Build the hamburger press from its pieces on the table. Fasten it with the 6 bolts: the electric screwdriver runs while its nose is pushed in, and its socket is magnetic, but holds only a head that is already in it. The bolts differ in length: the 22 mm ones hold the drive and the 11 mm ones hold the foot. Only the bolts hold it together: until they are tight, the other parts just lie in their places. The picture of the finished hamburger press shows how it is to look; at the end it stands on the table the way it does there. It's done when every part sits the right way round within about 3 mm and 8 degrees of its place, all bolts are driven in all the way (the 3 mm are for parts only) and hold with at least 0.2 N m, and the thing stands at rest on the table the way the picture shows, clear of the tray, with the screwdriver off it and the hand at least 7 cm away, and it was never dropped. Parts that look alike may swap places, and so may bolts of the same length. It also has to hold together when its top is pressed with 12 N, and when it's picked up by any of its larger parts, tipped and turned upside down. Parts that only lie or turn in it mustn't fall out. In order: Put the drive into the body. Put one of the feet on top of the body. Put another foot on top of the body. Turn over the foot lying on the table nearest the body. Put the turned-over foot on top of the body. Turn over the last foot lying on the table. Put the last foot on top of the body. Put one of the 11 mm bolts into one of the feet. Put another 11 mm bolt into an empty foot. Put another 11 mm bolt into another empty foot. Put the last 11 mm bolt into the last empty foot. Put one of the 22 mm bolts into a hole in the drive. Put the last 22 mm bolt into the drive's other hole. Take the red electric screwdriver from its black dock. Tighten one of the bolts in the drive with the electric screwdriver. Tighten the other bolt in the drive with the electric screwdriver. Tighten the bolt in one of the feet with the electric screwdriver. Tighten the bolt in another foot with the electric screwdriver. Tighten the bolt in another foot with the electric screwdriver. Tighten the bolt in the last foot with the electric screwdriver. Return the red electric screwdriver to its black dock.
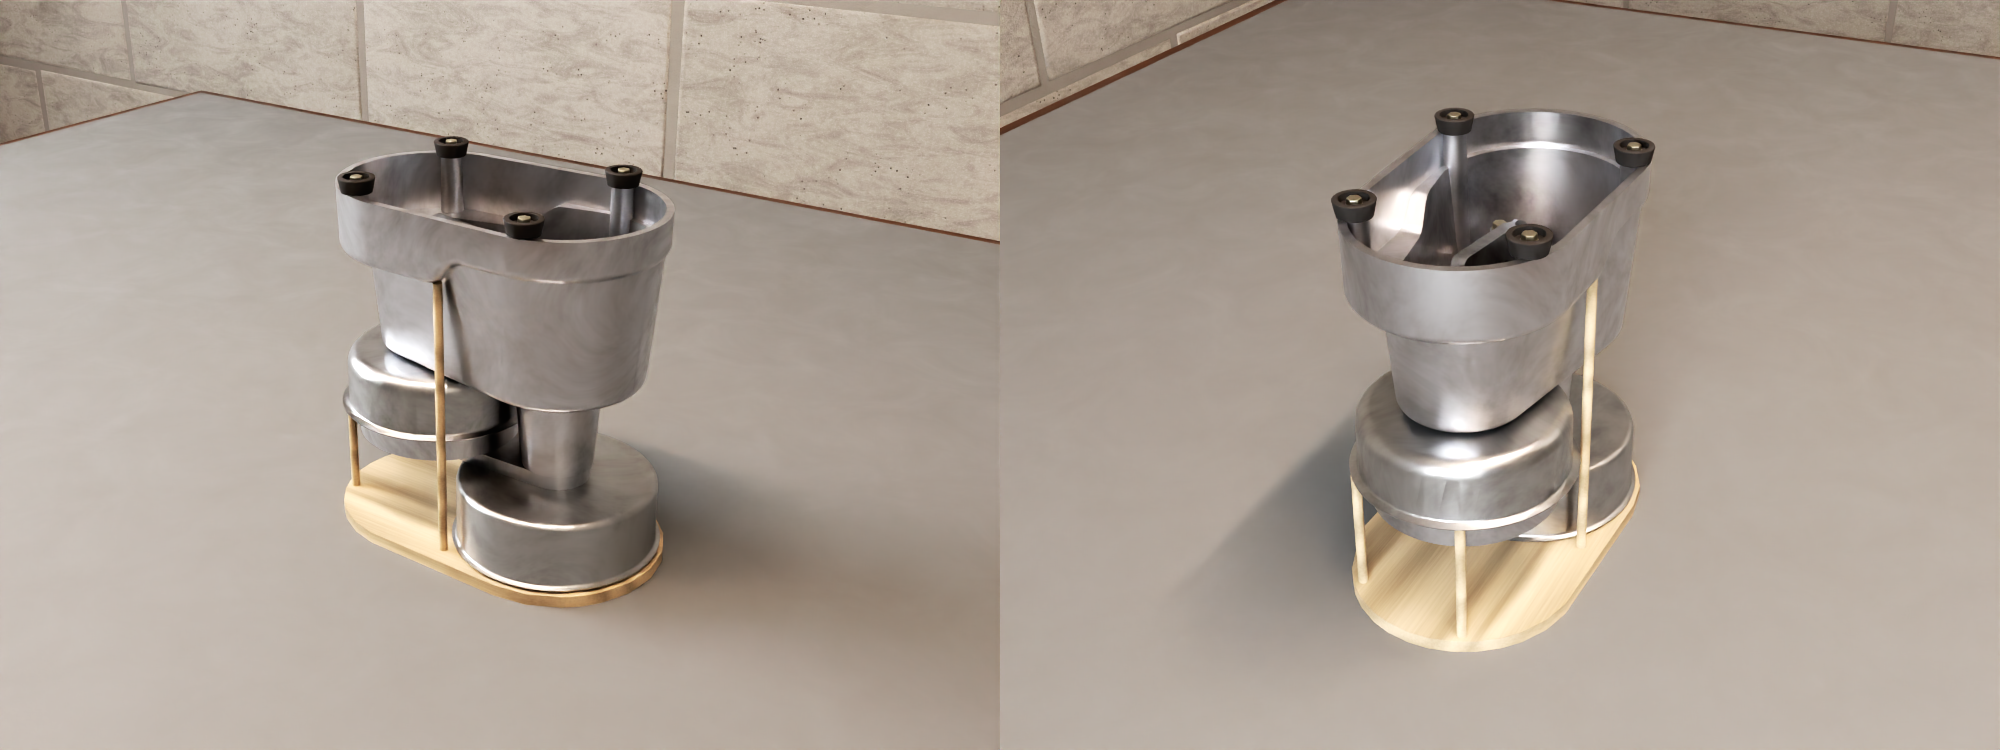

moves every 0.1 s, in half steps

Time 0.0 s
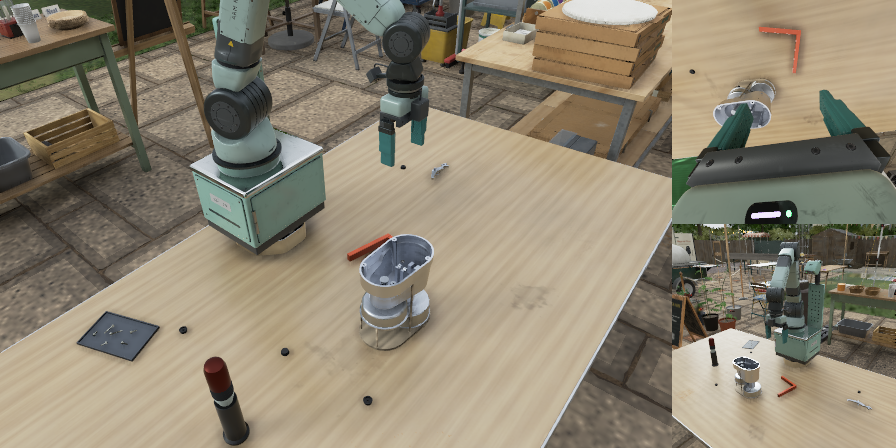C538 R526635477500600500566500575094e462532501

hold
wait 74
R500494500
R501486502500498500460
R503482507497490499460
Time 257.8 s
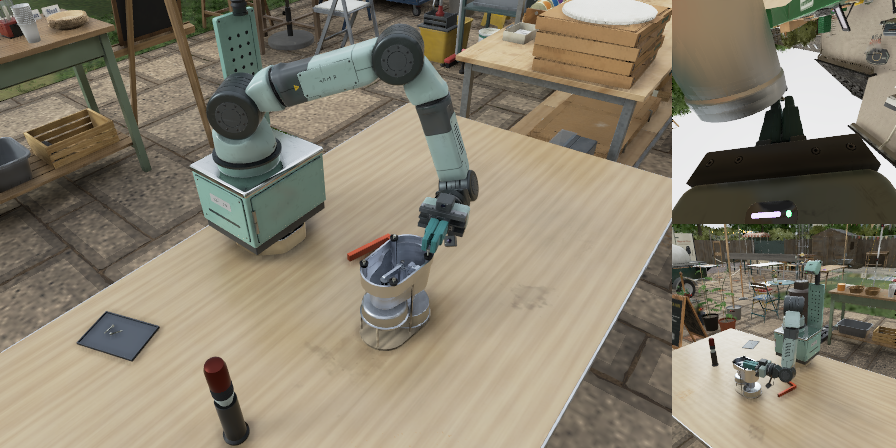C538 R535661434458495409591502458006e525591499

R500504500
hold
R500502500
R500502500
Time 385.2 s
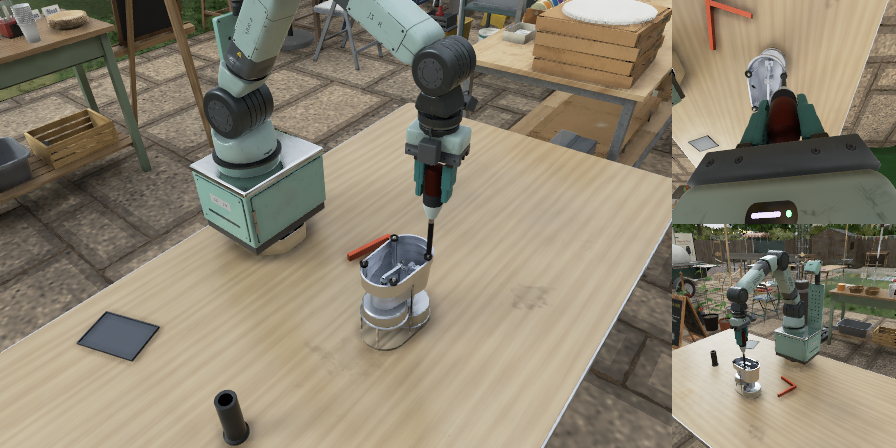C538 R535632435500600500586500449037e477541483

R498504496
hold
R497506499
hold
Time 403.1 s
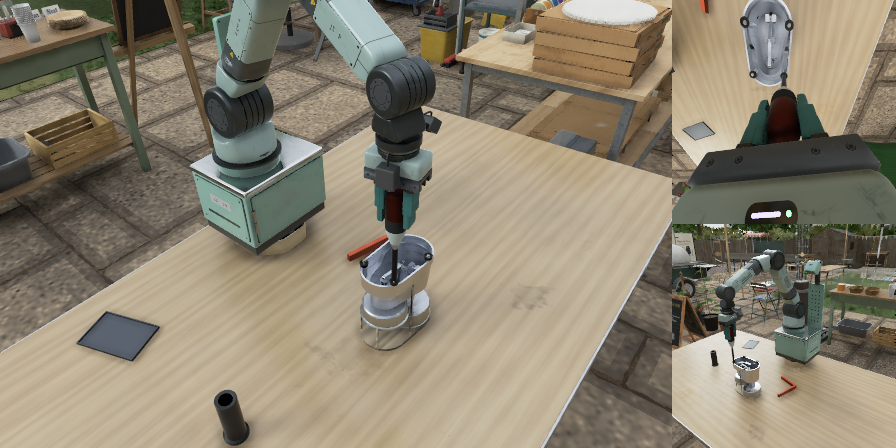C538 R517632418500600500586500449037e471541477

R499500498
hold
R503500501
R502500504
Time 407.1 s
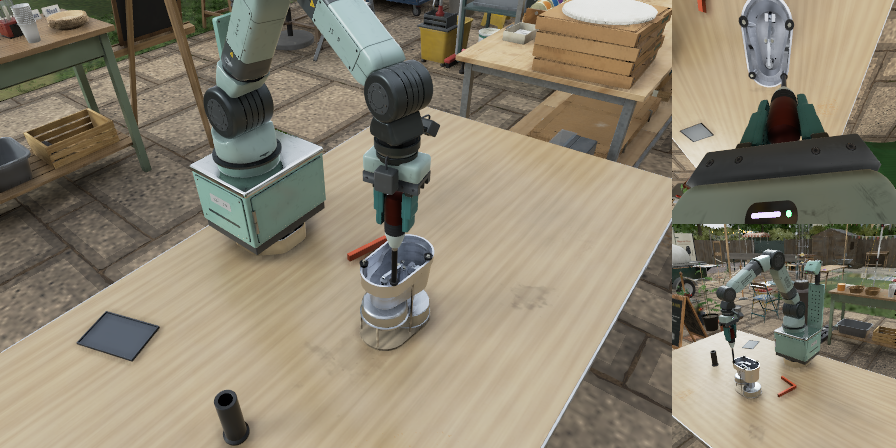C538 R517634418500600499586499449037e471541477

hold
hold
hold
hold
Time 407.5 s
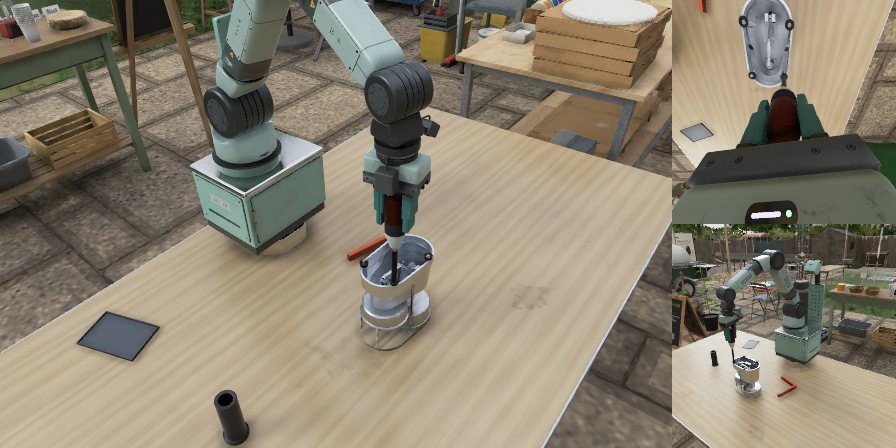C538 R517634418500600500586500449037e472541477

hold
hold
hold
hold
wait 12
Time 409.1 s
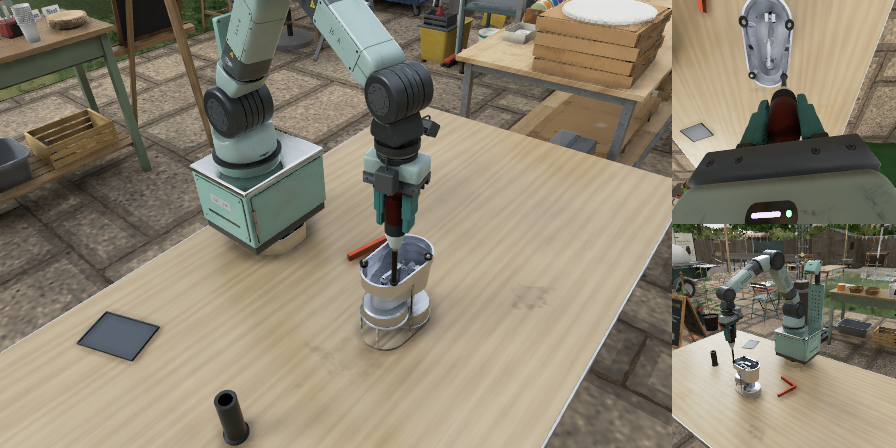C538 R517634418500600500586500449037e472541477

hold
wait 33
R501500502
R501492502
R500482500
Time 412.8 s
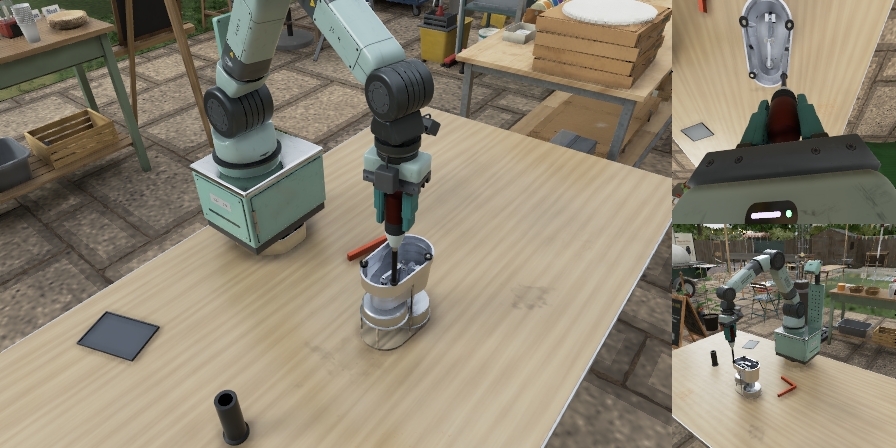C538 R517633418500600500586500449037e471541477

R500474500
R495470504
R490482511
R474492525
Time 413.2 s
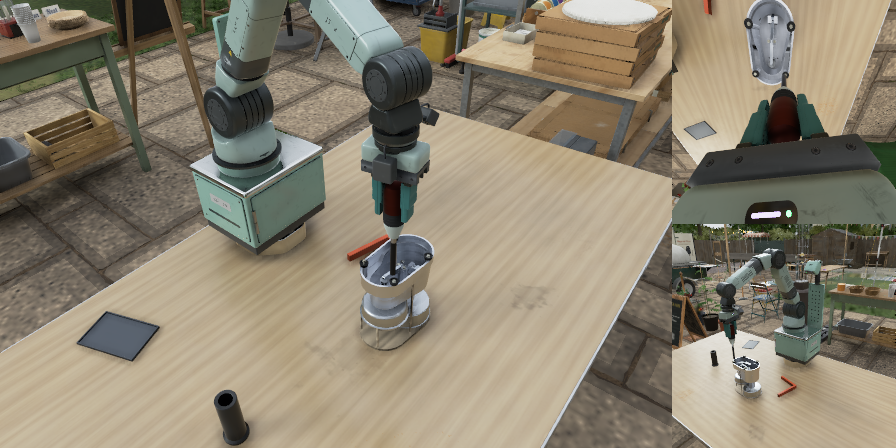C538 R516629419500600500586500449037e470539479

R459496540
R452498545
R454498544
R464500533
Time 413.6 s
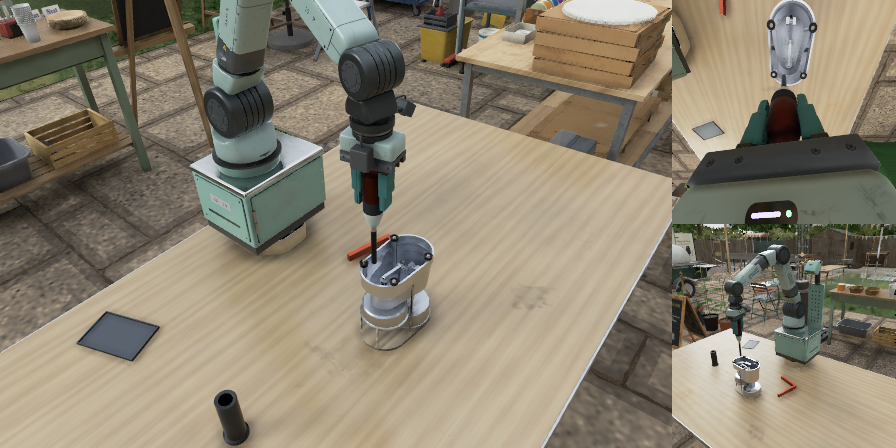C538 R507629428500600500586500449037e462535486

R476504524
R488504512
R495500504
hold
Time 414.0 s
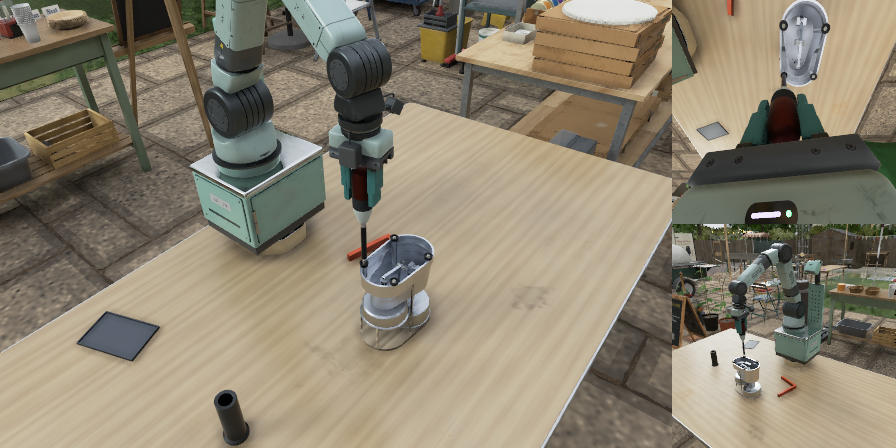C538 R504630431500600500586500449037e460533489

hold
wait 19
R500500500
R499502498
R499504498
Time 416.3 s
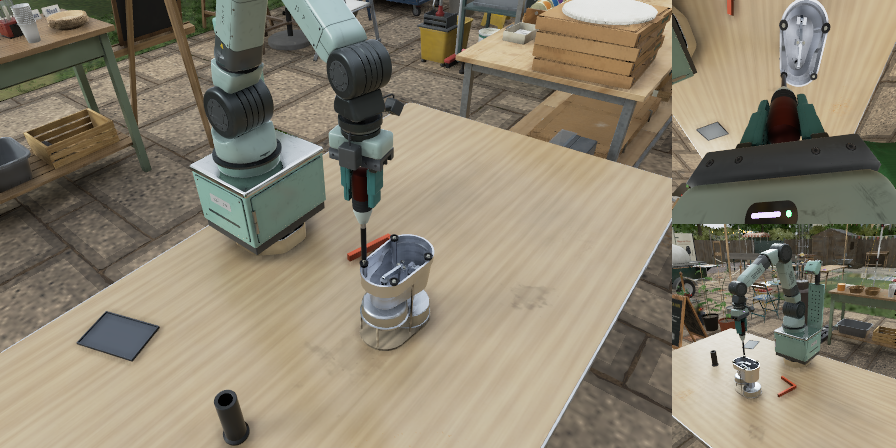C538 R504631431500600500586500449037e460533488

R499504498
R500502500
R500502500
hold
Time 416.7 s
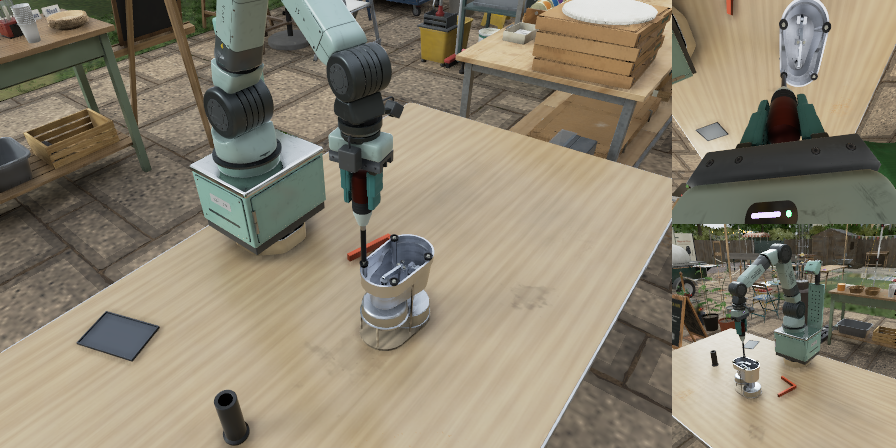C538 R503632431500600500586500449037e460533488

R500502500
hold
R500502500
hold
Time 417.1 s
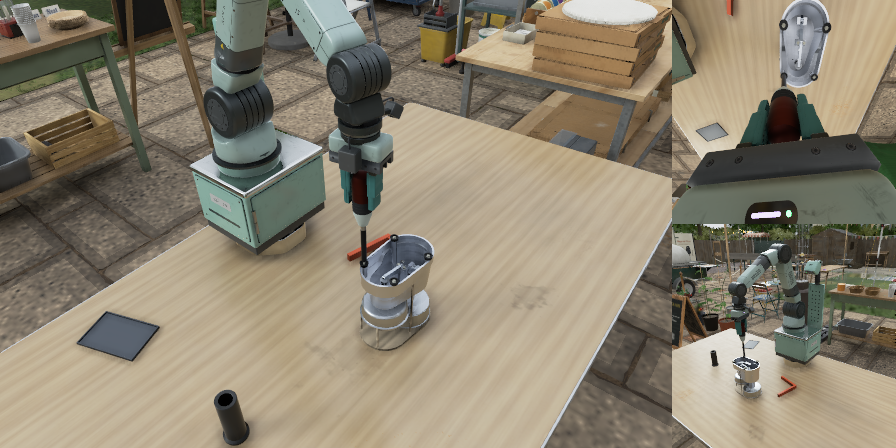C538 R504632431500600501586500449037e460534488

R500502500
hold
hold
hold
R500502500
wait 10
R500504500
hold
R497506499
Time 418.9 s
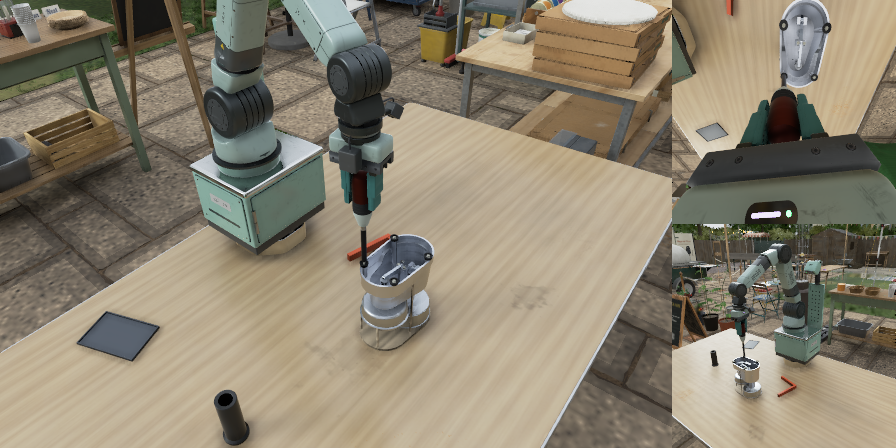C538 R504632431500600500586500449037e460534488

hold
R500506500
R500506500
R500508500
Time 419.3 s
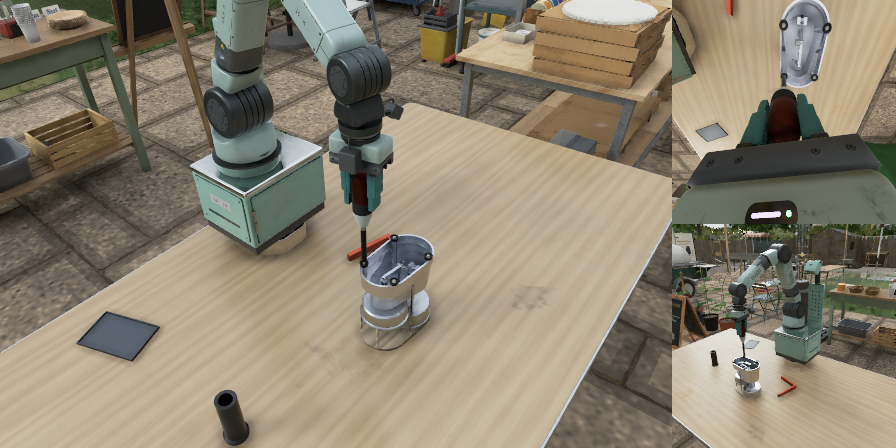C538 R504632431500600500586500449037e460534488

hold
hold
hold
hold
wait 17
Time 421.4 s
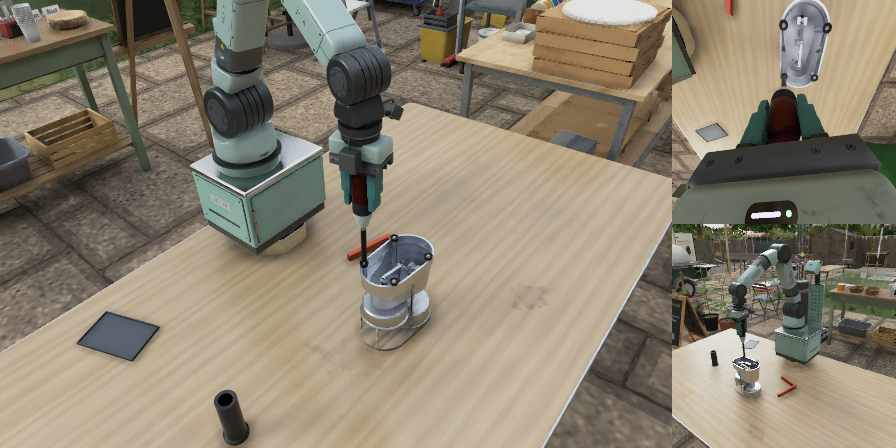C538 R504633431500600500586500449037e460534487

hold
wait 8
R497504499
hold
hold
